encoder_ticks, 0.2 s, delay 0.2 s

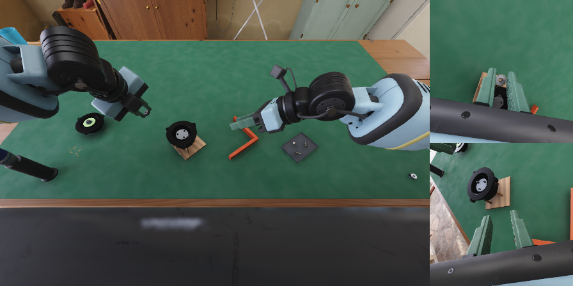R joints 101 52 -78 124 -96 44 21, 464 -65 149, 19 74 -64, 76 -52 -38, 29. L joints 116 53 -83 122 -108 83 122, 509 209 152, 36 -7 -93, 73 -60 33, 17. Torso joints 365. Head 0 59. Camera 196 0 490, 51 0 -86, 0 -100 0
3199,2641,1161,3454,959,2550,2292,29,3370,2650,1098,3436,816,2990,3431,17,365,2048,2722

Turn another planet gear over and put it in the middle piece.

2976,2807,1312,3453,1319,2382,1785,29,3354,2622,1151,3442,857,2859,3430,12,363,2048,2722
